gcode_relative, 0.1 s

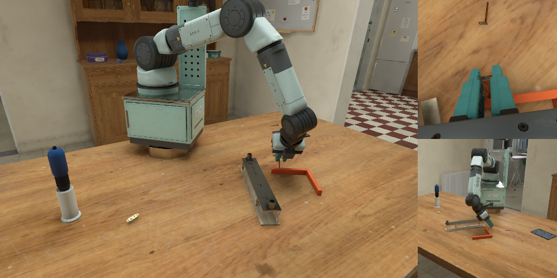R 55 449 52, -59 -11 -80, -19 98 0, 15. Camera 911 387 472, -89 -21 -40, -24 97 2

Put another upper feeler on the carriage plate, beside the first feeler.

G91 G1 X1.9 Y0.1 Z1.5 A0.7 B-3.7 C0.0 S0.4
